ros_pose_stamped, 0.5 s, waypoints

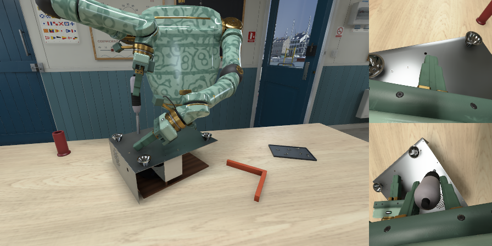R 363 -203 256, 15 -24 -96, -99 -10 -13, 33. L 505 -195 120, 3 -84 -55, -100 -3 -1, 0. Base. Camera 980 -120 364, -93 13 -35, 14 99 -1
right_pose: {position: {x: 0.3629, y: -0.2031, z: 0.2564}, orientation: {x: 0.728, y: -0.670, z: 0.139, w: 0.038}}
right_gripper: {position: 0.0325}
left_pose: {position: {x: 0.5050, y: -0.1953, z: 0.1203}, orientation: {x: 0.628, y: -0.615, z: 0.344, w: 0.331}}
left_gripper: {position: 0.0000}
base: {forward: 0.0000, left: 0.0000, turn_left: 0.000}

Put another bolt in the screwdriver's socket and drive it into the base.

right_pose: {position: {x: 0.3650, y: -0.2017, z: 0.2574}, orientation: {x: 0.726, y: -0.670, z: 0.150, w: 0.025}}
right_gripper: {position: 0.0208}
left_pose: {position: {x: 0.5038, y: -0.1930, z: 0.1062}, orientation: {x: 0.634, y: -0.620, z: 0.332, w: 0.322}}
